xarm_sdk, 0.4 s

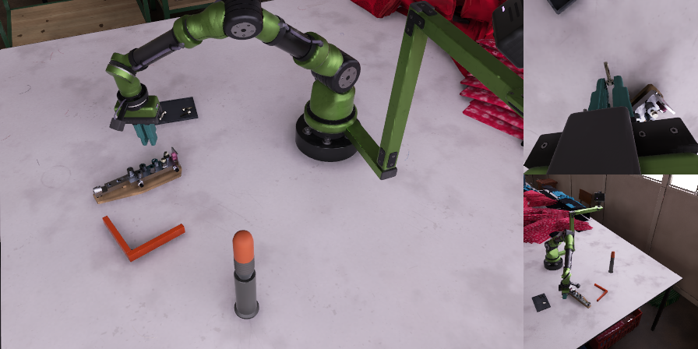R 440 -120 47, -11 -6 -99, -89 45 7, 11. Camera 510 875 858, -25 -67 -70, -93 35 -1
arm.set_servo_cartesian([440.3, -119.5, 47.4, 175.8, -5.7, -116.4])
arm.set_gripper_position(98)

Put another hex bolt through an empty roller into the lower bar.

arm.set_servo_cartesian([446.3, -107.7, 59.8, 163.9, -11.5, -89.5])
arm.set_gripper_position(75)
